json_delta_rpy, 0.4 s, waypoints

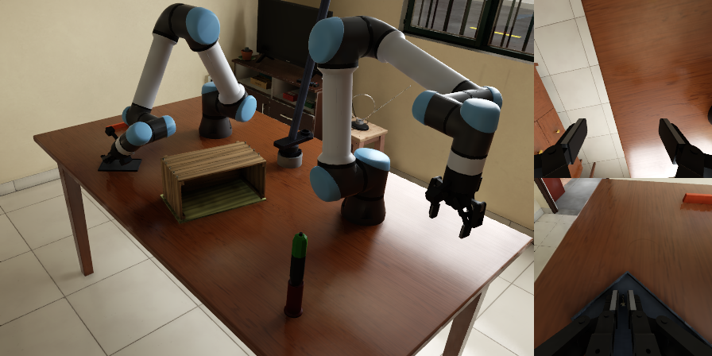R 570 -406 788, 9 -76 -64, -99 -13 1, 11. L 275 794 1021, -1 -1 -100, -21 -98 1, 84. Camera 1223 1163 1638, -60 -63 -49, -74 67 4

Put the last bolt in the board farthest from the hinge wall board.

{"right": {"position": {"x": 0.0, "y": -0.2, "z": -0.6}, "rotation": {"roll": 0.1, "pitch": 0.1, "yaw": 0.0}, "grip": 0.16}, "left": {"position": {"x": 0.1, "y": -0.1, "z": 0.0}, "rotation": {"roll": 0.3, "pitch": 0.1, "yaw": 0.0}}}
